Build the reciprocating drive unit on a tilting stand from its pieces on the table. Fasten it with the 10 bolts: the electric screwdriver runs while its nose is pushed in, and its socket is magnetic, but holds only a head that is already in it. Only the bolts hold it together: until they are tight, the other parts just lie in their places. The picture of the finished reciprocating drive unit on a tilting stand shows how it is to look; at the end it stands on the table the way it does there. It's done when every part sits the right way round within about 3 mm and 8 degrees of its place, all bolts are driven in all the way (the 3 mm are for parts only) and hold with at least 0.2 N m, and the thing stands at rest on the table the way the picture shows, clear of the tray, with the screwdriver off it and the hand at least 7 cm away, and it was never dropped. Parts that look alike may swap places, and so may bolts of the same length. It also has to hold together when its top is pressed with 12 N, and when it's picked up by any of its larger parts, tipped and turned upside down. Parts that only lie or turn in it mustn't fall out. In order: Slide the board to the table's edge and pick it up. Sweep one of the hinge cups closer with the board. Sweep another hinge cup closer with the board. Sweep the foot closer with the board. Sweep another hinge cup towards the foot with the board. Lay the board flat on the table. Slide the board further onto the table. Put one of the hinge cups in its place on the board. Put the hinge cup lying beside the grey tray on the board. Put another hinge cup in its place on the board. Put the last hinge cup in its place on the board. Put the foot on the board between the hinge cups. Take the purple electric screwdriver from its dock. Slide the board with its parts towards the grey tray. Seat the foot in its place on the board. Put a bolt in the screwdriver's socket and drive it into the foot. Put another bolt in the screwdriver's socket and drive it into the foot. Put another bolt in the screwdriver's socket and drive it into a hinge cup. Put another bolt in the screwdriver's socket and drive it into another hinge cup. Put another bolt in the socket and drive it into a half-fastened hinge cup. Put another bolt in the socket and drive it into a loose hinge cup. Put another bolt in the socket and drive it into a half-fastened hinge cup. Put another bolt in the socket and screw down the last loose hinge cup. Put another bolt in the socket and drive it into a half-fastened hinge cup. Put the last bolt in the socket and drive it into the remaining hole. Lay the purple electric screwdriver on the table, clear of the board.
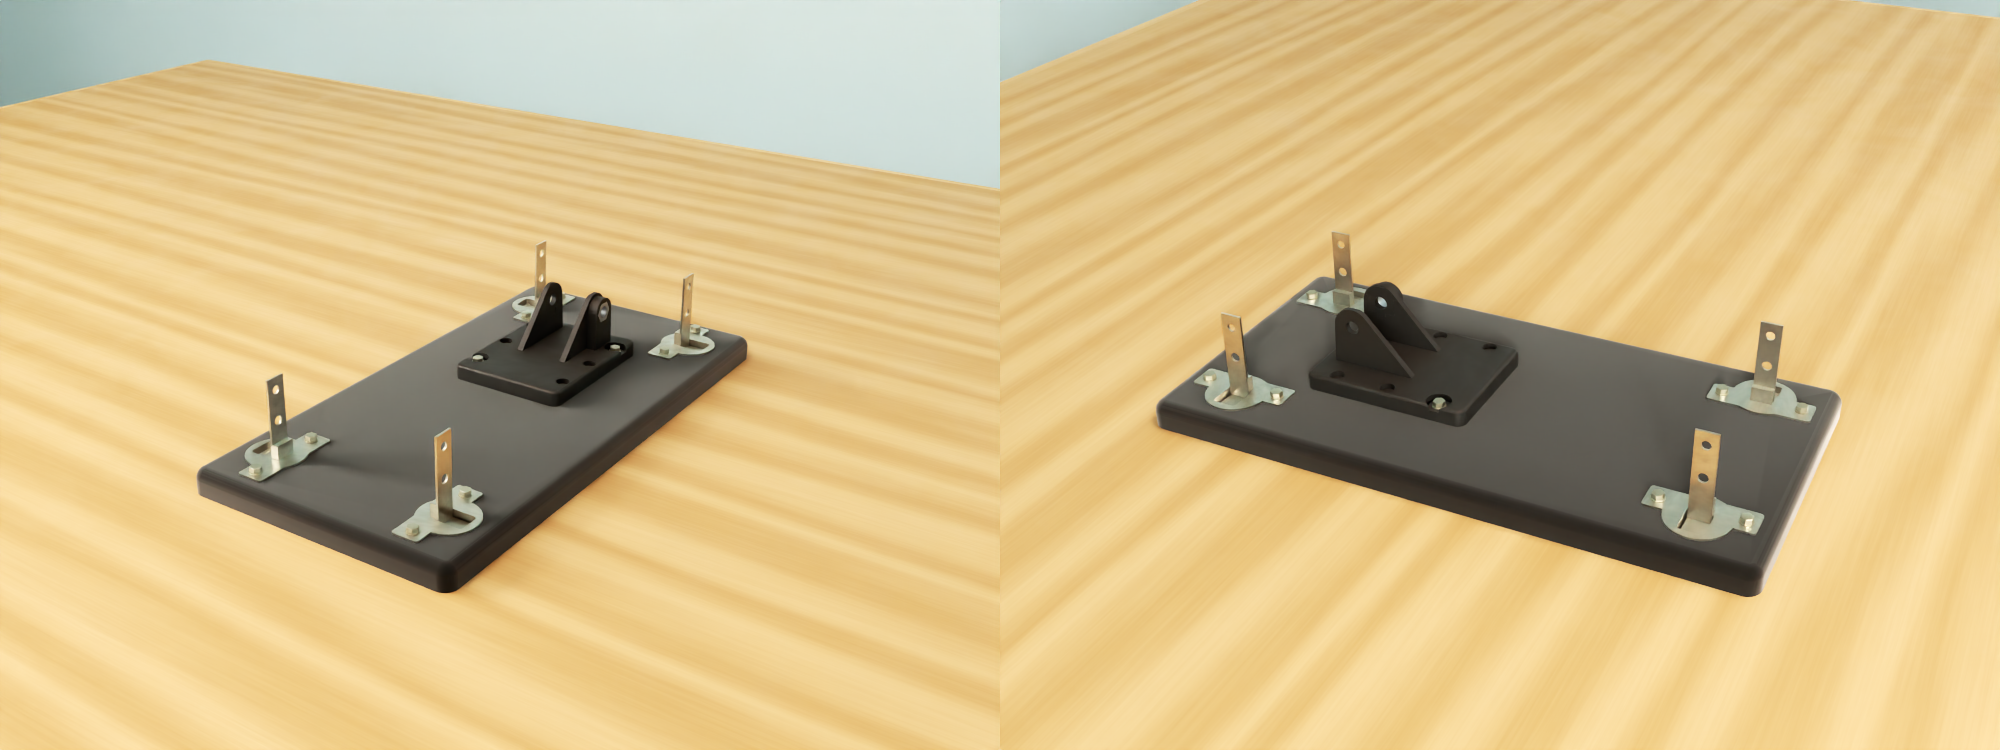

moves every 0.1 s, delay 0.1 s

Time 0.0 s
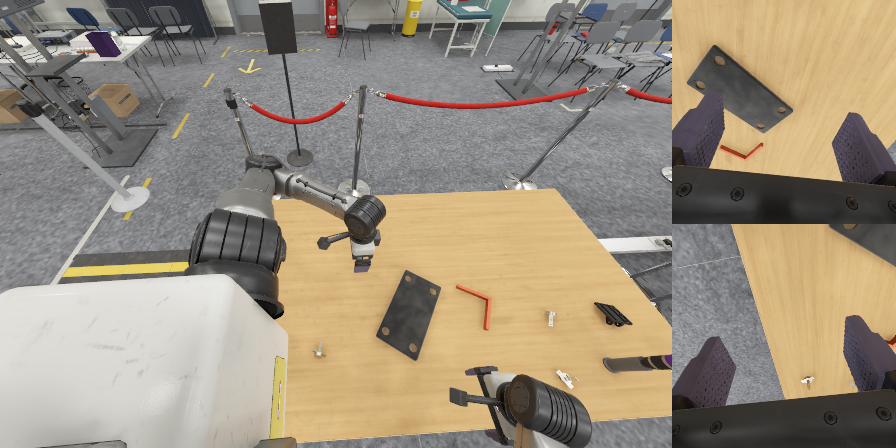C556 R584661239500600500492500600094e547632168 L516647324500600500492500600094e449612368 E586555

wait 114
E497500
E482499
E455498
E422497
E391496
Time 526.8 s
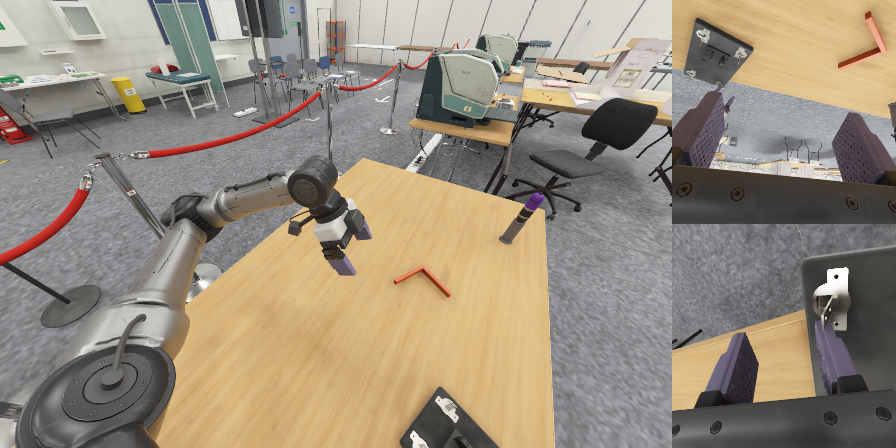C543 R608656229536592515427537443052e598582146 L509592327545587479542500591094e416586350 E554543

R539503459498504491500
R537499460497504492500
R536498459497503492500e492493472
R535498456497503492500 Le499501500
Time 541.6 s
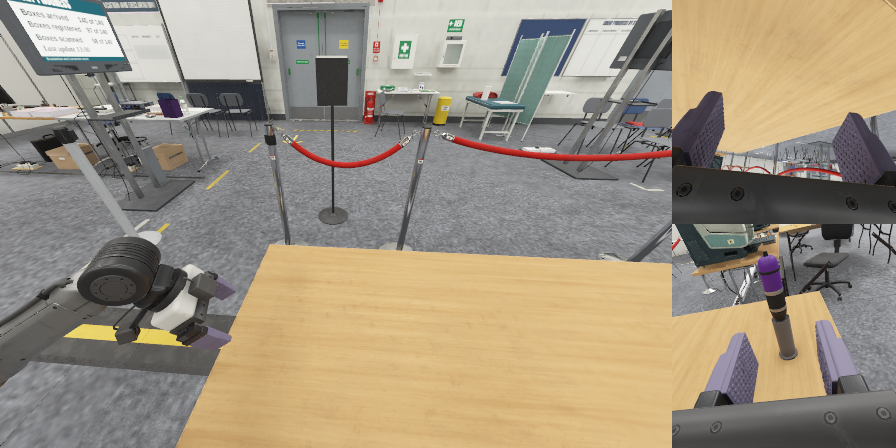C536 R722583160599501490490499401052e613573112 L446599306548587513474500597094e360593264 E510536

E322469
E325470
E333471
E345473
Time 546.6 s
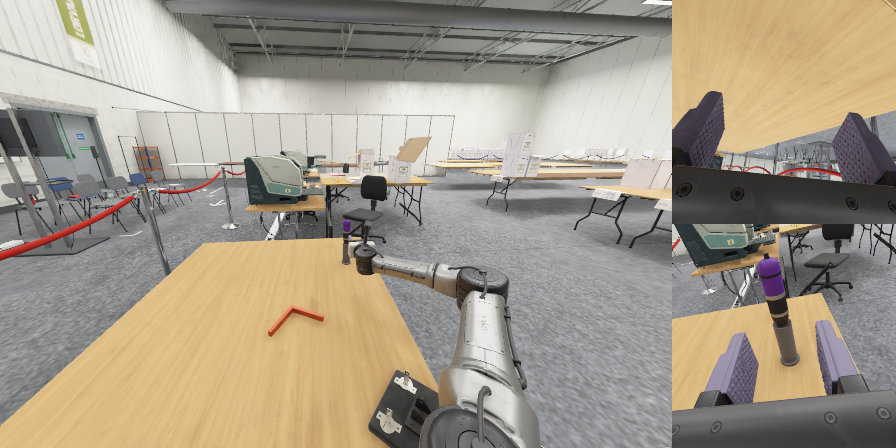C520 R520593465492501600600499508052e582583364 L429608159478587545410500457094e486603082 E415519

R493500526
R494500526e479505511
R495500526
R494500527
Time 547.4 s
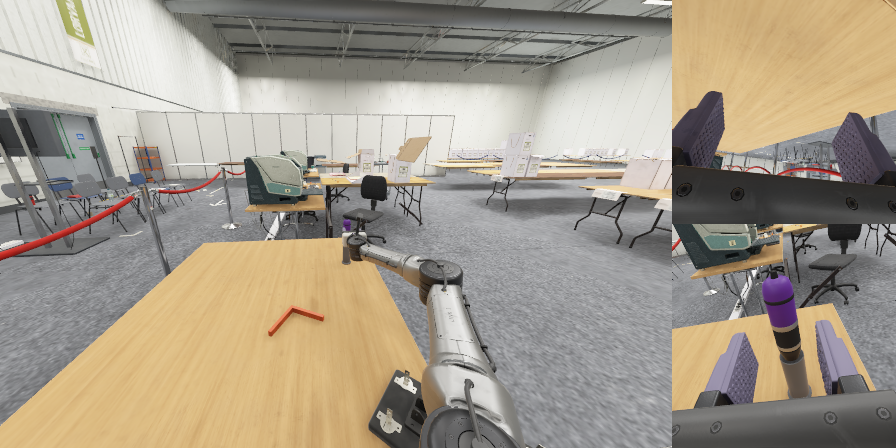C520 R514592488490501600600499510052e561585373 L429608159478587545410500457094e486603082 E415519

R496500517
R498500512
R498500507
R500500503
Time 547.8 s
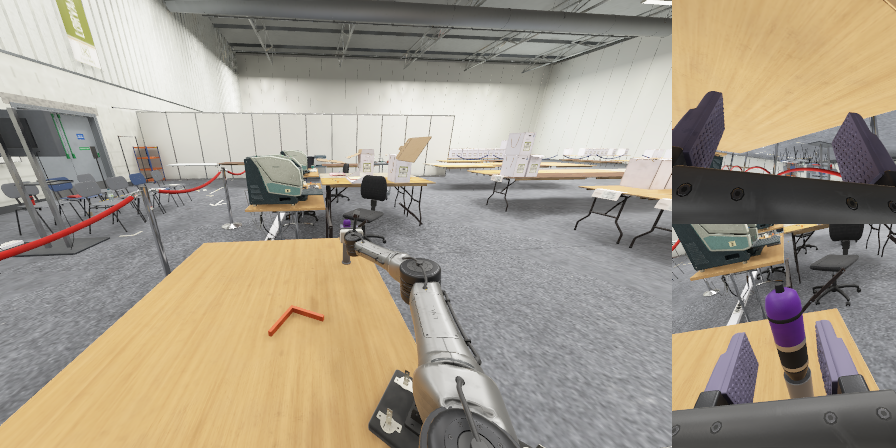C520 R512592494490501599599499510052e553585375 L429608159478587545410500457094e486603083 E415519

hold
R500500500501500501500
hold
R500500500500500500500
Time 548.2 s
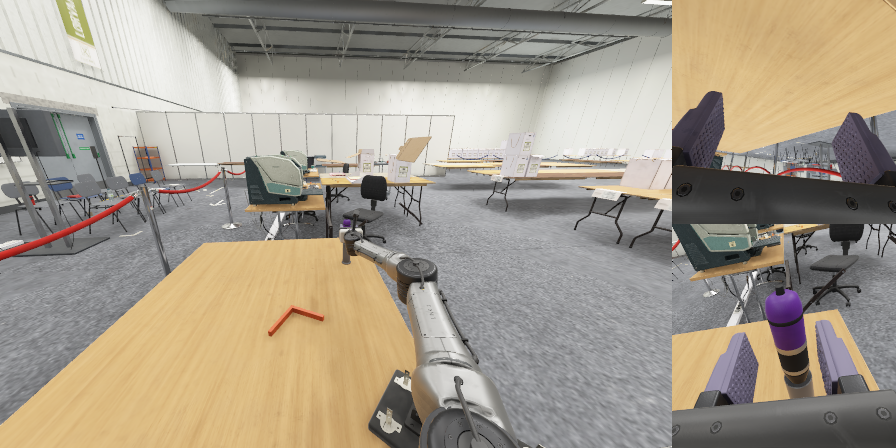C520 R512592495490500600600500510052e552585375 L429608159478587545410500457094e486603083 E415519

hold
hold
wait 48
R500500500500500500492
R500500502
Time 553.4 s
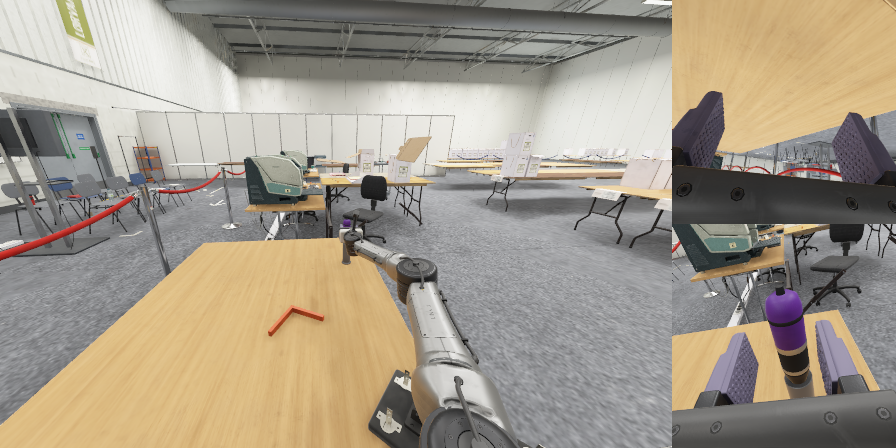C520 R512592495490500600600499510052e552585375 L429608159478587545410500457094e486603083 E415519

R500500504
R499500506
R500501508
R499501510
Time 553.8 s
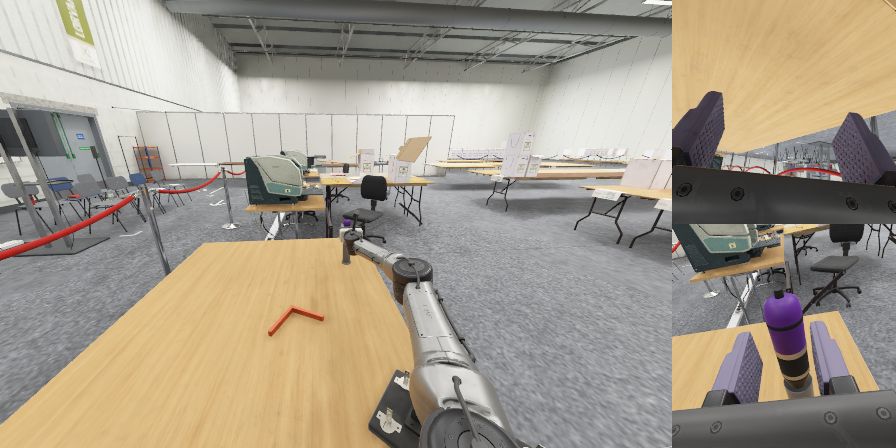C520 R512592497490500599599500510044e548585376 L429608159478587545410500457094e486603083 E415519

R500500510
R500500509
R500500507
R500500505
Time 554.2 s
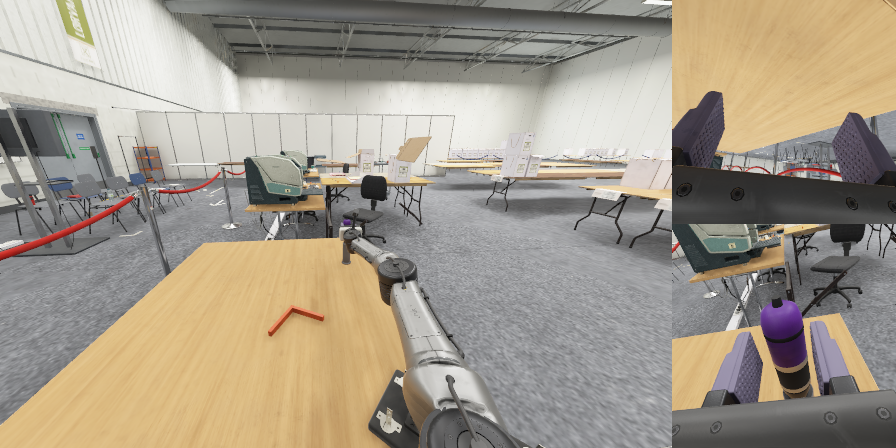C520 R512592501490500599599499510044e538586376 L429608159478587545410500457094e486603082 E415519

R501500504
R500500503
R499499502
R499500502
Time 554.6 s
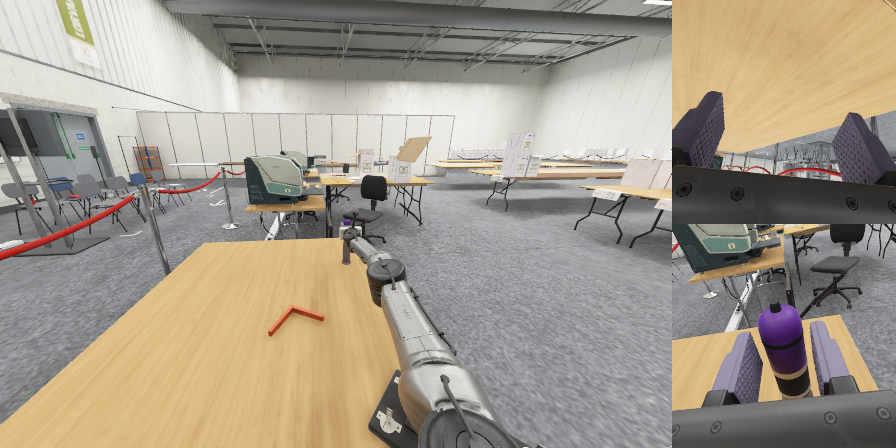C520 R512592503490500599599499510044e533587376 L429608159478587545410500457094e486603083 E415519

hold
R500501501
hold
hold
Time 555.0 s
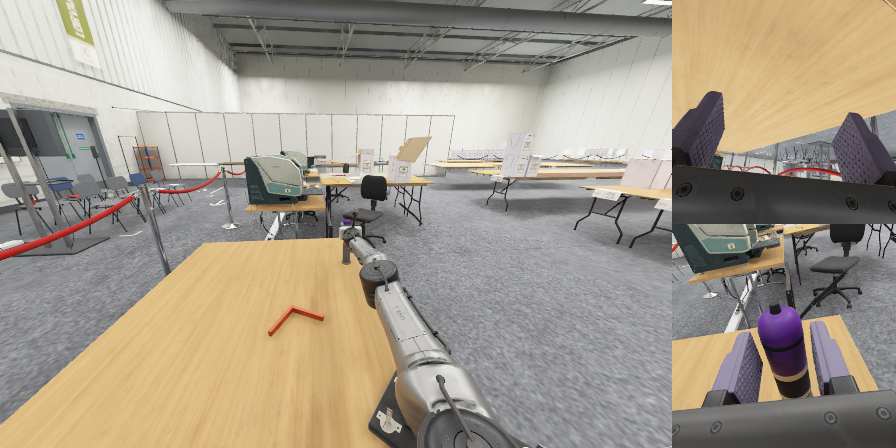C520 R512592503490500600600499510044e530588376 L429608159478587545410500457094e486603083 E415519

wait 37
R500500500500500500497
hold
hold
hold
R500500500500500500497
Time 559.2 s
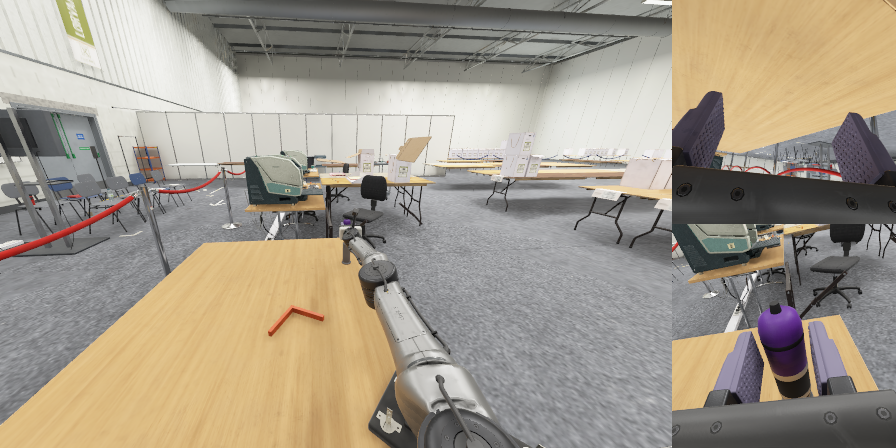C520 R512592503490500600600499510041e529588376 L429608159478587545410500457094e486603083 E415519

hold
R500500500500500500497
hold
R500500500500500500497
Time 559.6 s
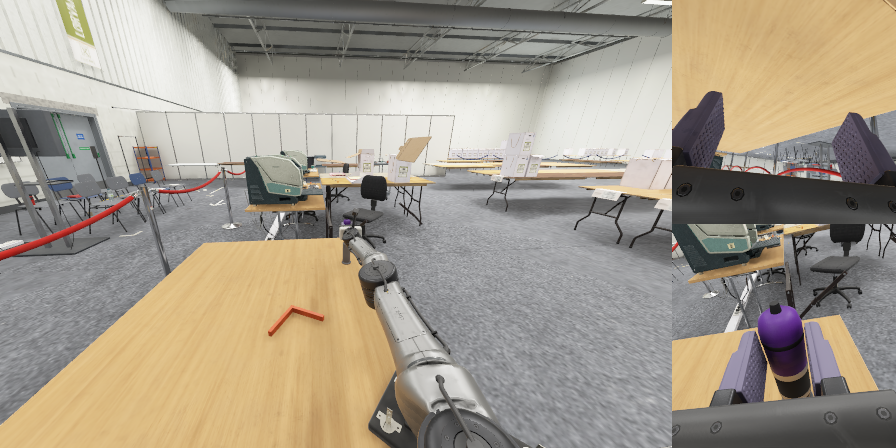C520 R512592503490500600600499510035e529588376 L429608159478587545410500457094e486603083 E415519

hold
R500500500500500500497
hold
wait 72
R500500499501500500500
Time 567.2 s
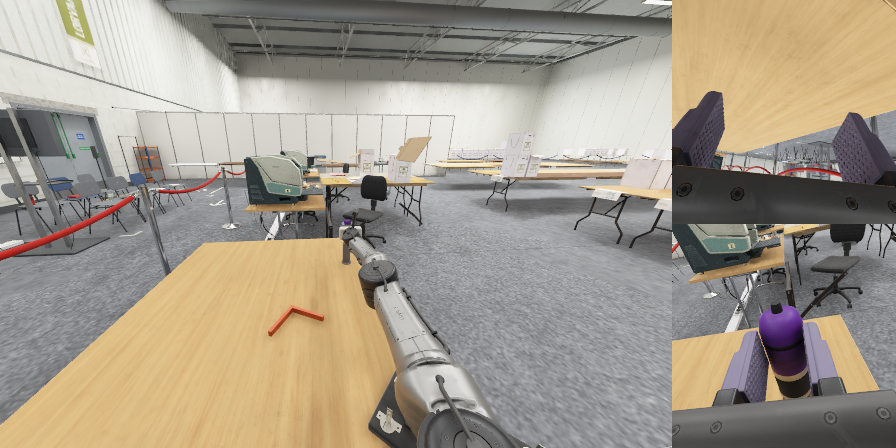C520 R512592503490500600600500510033e529588376 L429608159478587545410500457094e486603083 E415519

R500500498502500500500
R500500498502500500500
R501500498502500500500
R501500498502500500500
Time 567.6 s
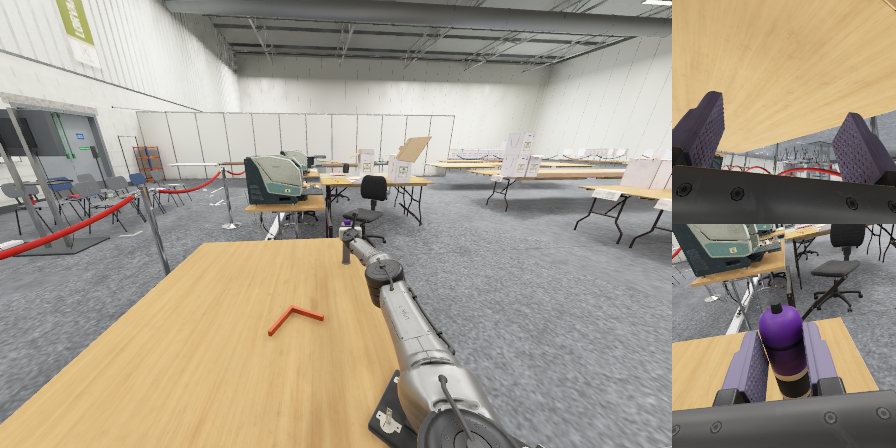C520 R512592502490497599600500510032e533587376 L429608159478587545410500457094e486603083 E415519

R501500498503500500500
R501500498503500500500 L500500500
hold
R501500499501500500500
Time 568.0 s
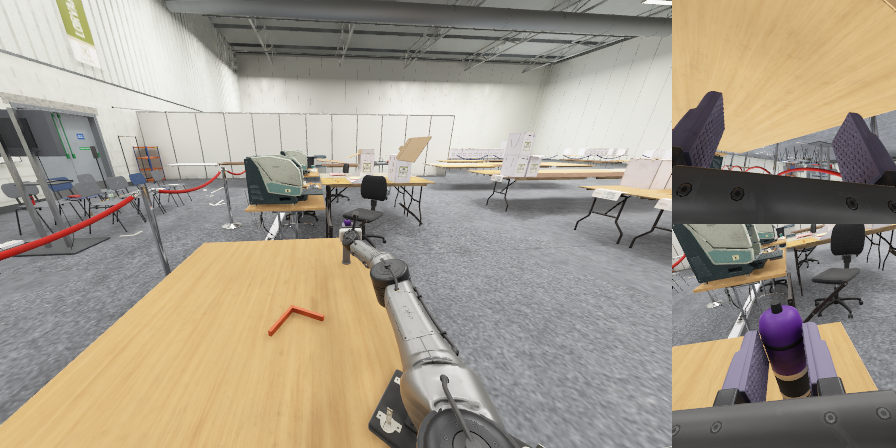C520 R512592501490493599599500510032e537587376 L429608159478587545410500457094e486603083 E415519

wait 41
R500500500500500500511
hold
hold
hold
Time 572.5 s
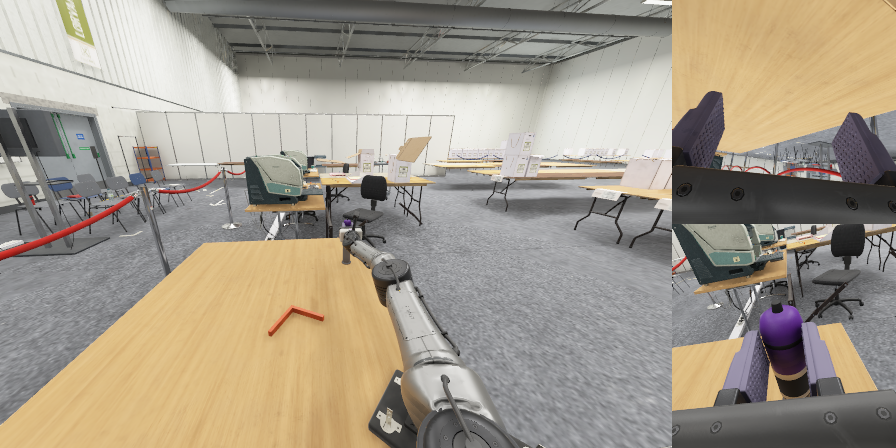C520 R512592501490493599599500510031e538587376 L429608159478587545410500457094e486603083 E415519

hold
hold
hold
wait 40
R500500501
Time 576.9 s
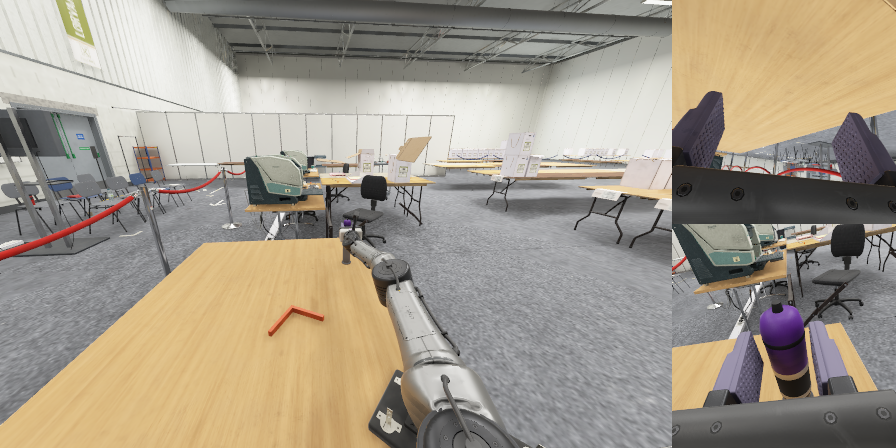C520 R512592501490493599599500510042e538587376 L429608159478587545410500457094e486603083 E415519

R500499501
R500498502
R501497503499500500500
R500497503
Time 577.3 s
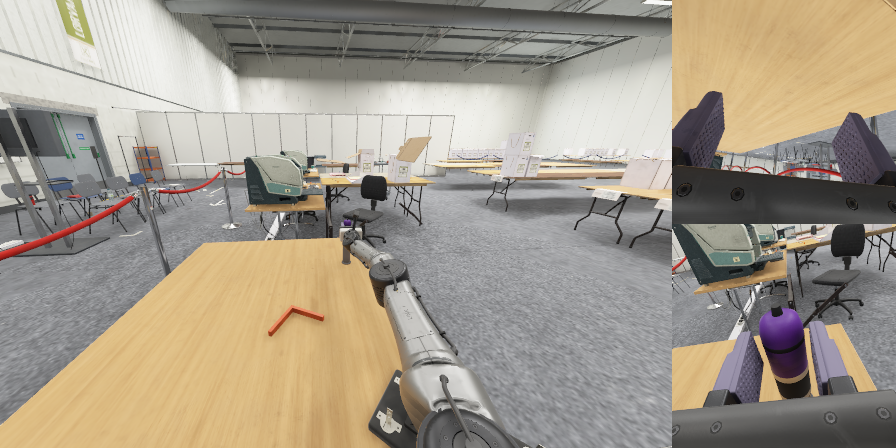C520 R512592502490493599599500510042e536587376 L429608159478587545410500457094e486603083 E415519

R499497503499500500500
hold
R499499501499500500500
R501499501
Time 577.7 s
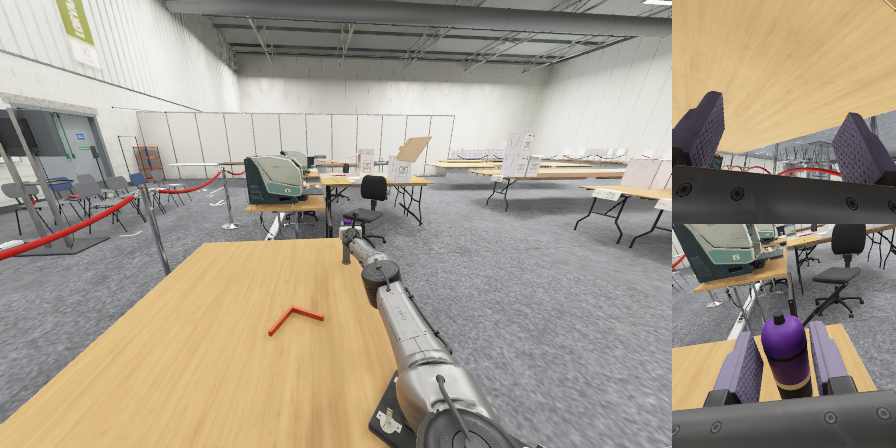C520 R512591503490495599599500510042e530588376 L429608159478587545410500457094e486603082 E415519

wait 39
R500500500500500500460
R500500500500500500460
R500500500500500500460
hold
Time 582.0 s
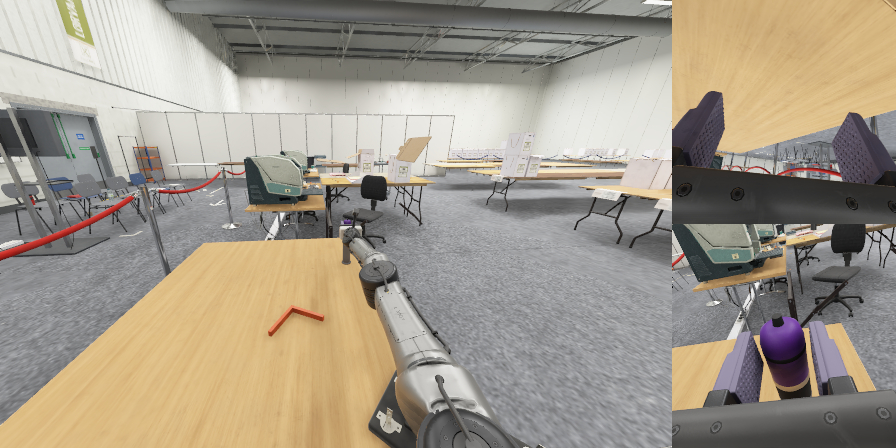C520 R512590503490495599599500510042e529588376 L429608159478587545410500457094e486603083 E415519

hold
R500500500500500500490
R500500500500500500490
R500500500500500500490
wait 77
R500498500
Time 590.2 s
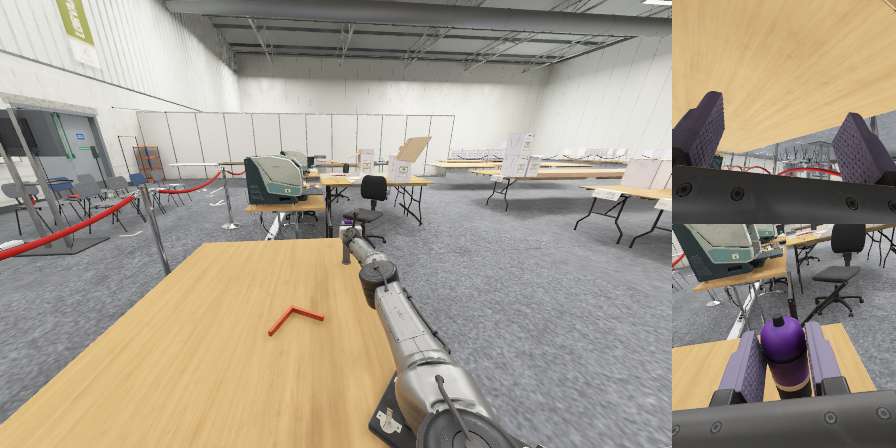C520 R512590503490495599599500510036e529588376 L429608159478587545410500457094e486603083 E415519

R500496500
R500494499
R500493499
R501492499
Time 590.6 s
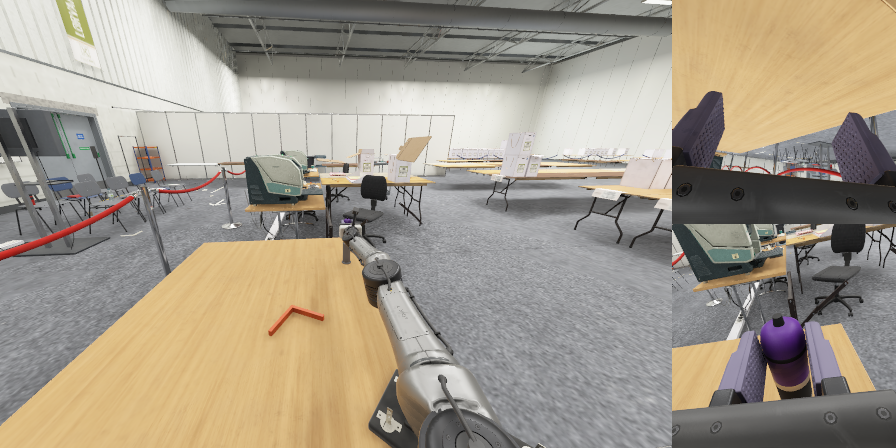C520 R512589503490495599599500510036e532587376 L429608159478587545410500457094e486603083 E415519

R501493499
R500494499
R500495499501500500500
hold
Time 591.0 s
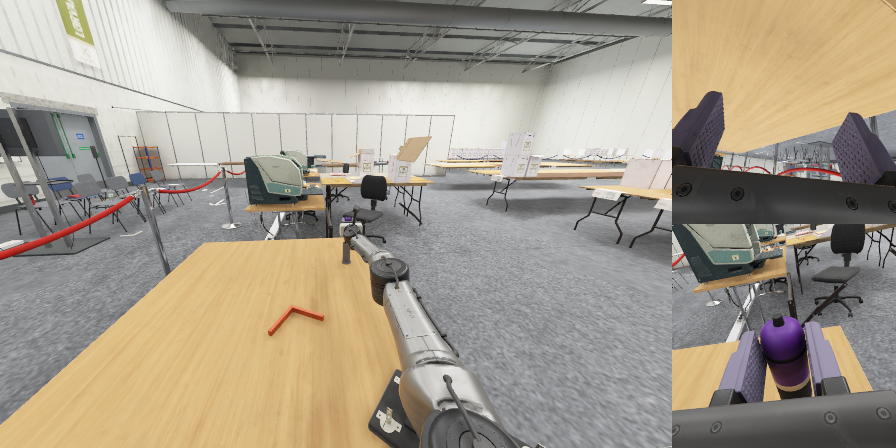C520 R512587502490495599599500510036e535586377 L429608159478587545410500457094e486603083 E415519

hold
hold
hold
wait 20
R500497501 L500499501
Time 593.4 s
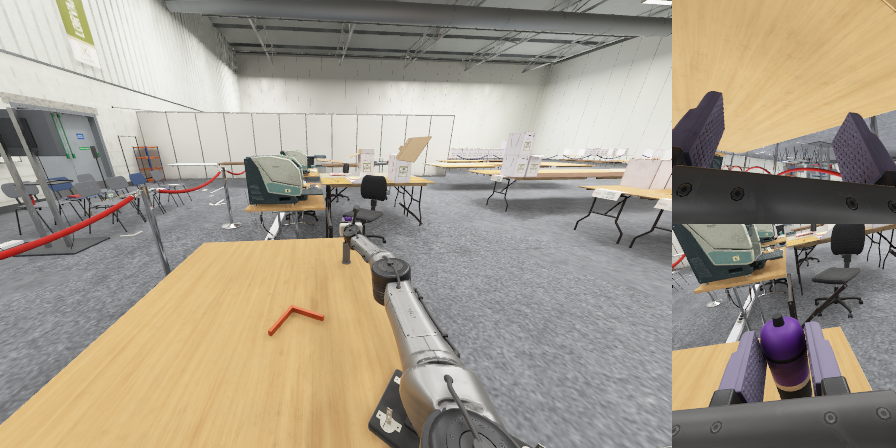C520 R512586502490495599599500510036e536586377 L429608159478587545410500457094e486603083 E415519

R500493501e498494500 L500495501e500494500
R499487501e500486500 L500488501e501486500
R499480500e501479500 L500481500e501479499
R500474500e502475500 L500476500e501475500
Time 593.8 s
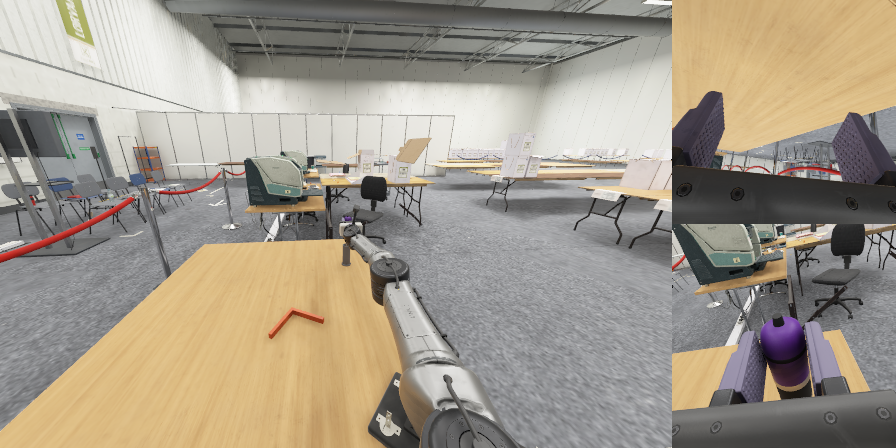C520 R512584501490495599599499510036e534584376 L428605159478587545410500457094e485602082 E415519

R500470500e501471500 L500471500e500471500
R500467500e501467500 L500468501e500468500
R500466500e500464500 L500467501e501466501
R500463500e499461500 L500468500e502467501
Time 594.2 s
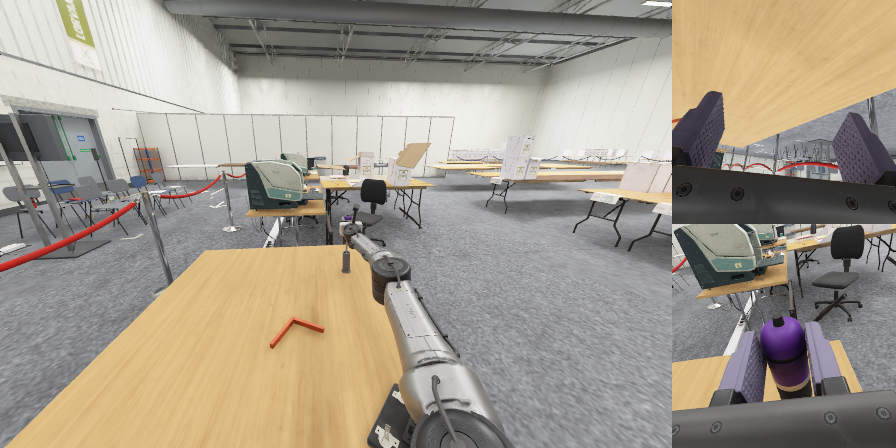C519 R508587502490495599599499510036e532588376 L427607158478587545410500456094e484604082 E415519

R498461500e498459500 L500471500e502470502
R495461500e496461500 L500475501e502475502
R491466501 L500481502e502480503
R488476500 L500487501e503487503
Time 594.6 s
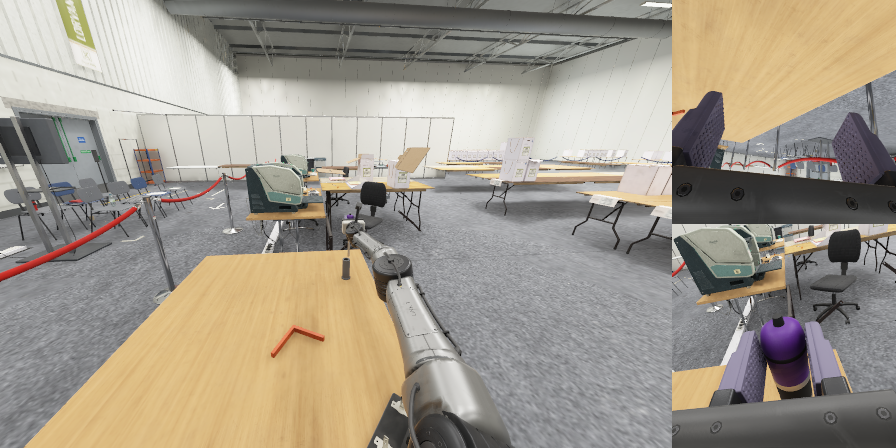C518 R515581504492495600600500508036e536582378 L426601162479587545409500458094e481597084 E415519

R490488500
hold
L500500500
hold
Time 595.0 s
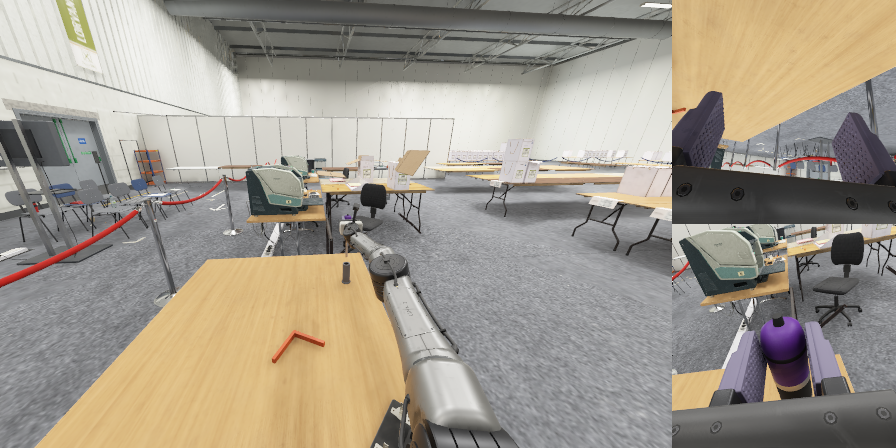C519 R513578498490495599600500510036e536577373 L428599156479587545410500457094e485595079 E415519

hold
hold
hold
hold
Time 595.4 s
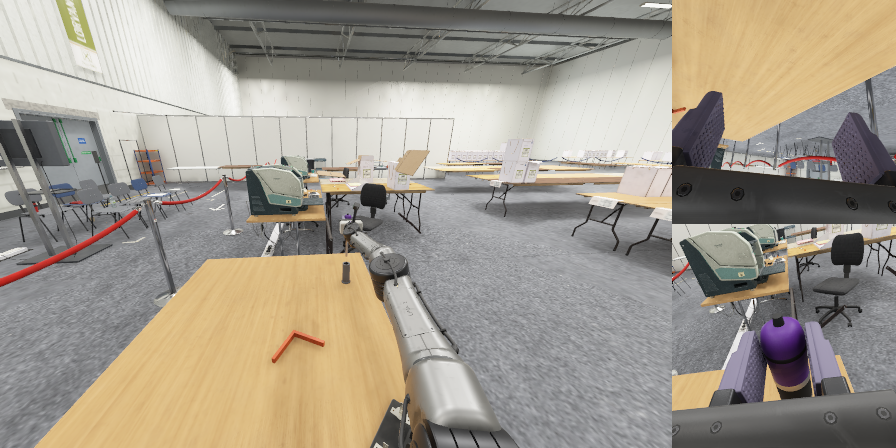C519 R513578499490495599600500510036e536577373 L428599156479587545410500457094e485594079 E415519

L500500501
hold
hold
hold
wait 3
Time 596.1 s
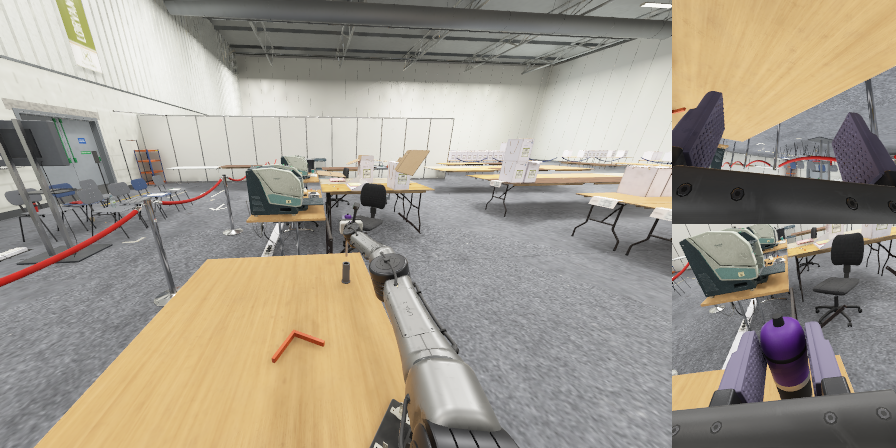C519 R513578499490495599600500510036e536577373 L428599156479587545410500457094e485594079 E415519

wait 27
R498498500
R496498498
R497498496
R499498493
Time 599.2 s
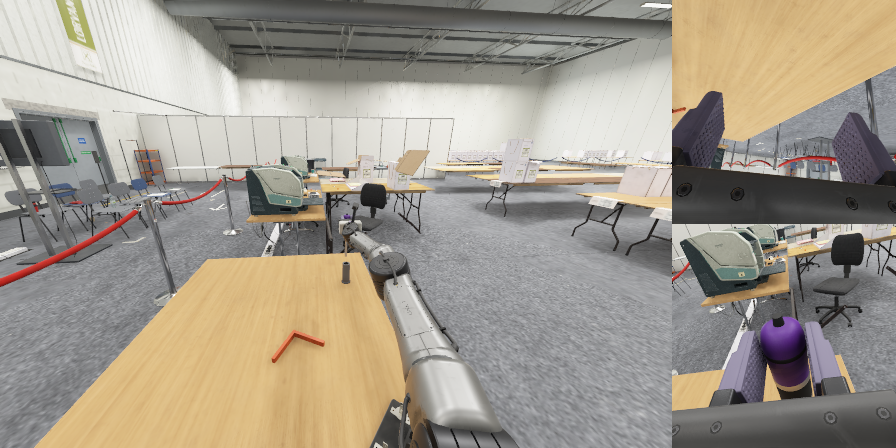C519 R511577498490495599599500510036e537573373 L428599156478587545410500457094e485594079 E415519

R503499491
R504500488
R503500484
R501499482
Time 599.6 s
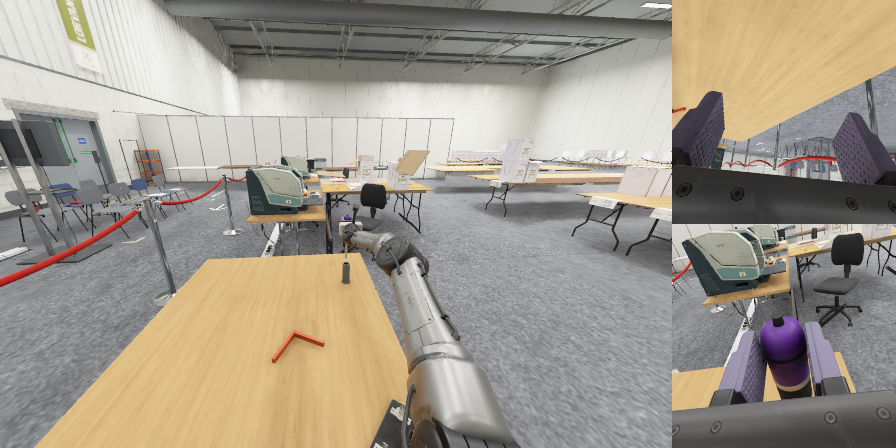C519 R513578492490495599600500510036e543560371 L428599156479587545410500457094e485594079 E415519

R500499482
R499501481
R499503480
R499506480
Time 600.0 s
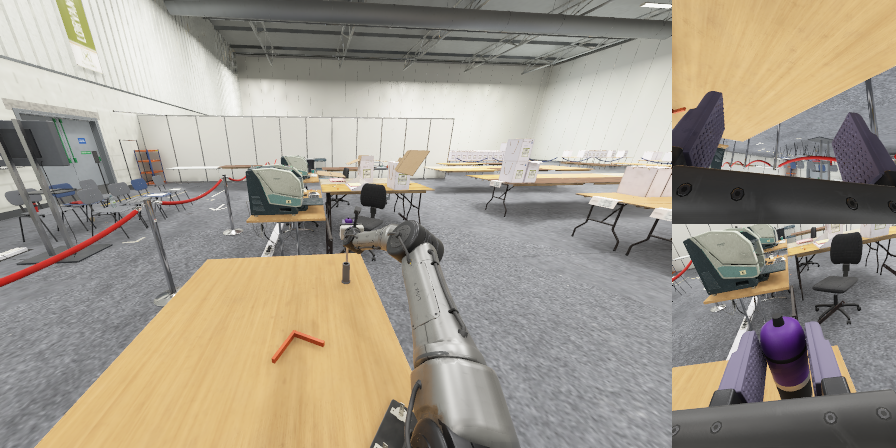C519 R513579484490495599600500510036e547552368 L428599156479587545410500457094e485594079 E415519

R499508480
R498511480500500500500
R497514481499500500500
R497517481497500499500
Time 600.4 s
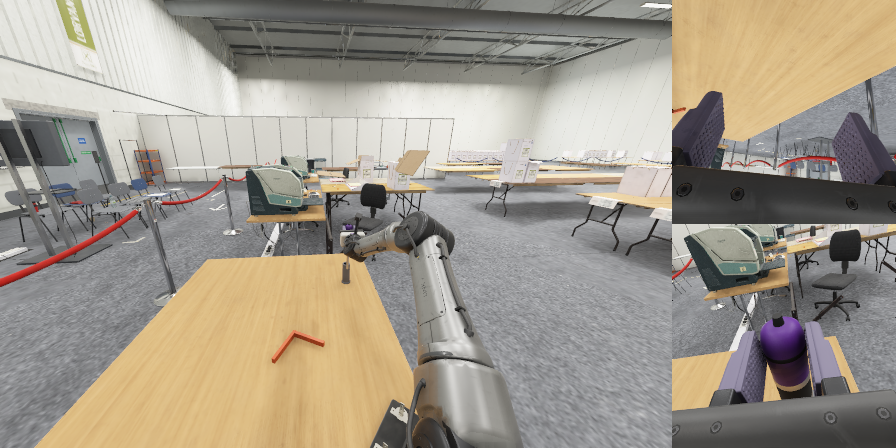C519 R513583475491496599600500509036e550546366 L428599156479587545410500457094e485594079 E415519

R497517481495499499500
R498518481493499499500
R497519482492500499500
R497519481491500499500
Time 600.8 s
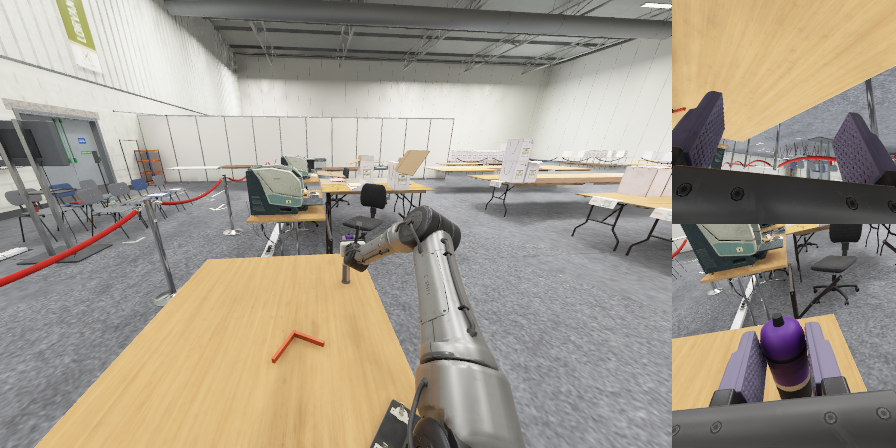C519 R513592466490505599600500510036e552542364 L428599156479587545410500457094e485594079 E415519

R497519481490500499500
R498518481490500499500
R499518482490499499500
R500517483490499498500
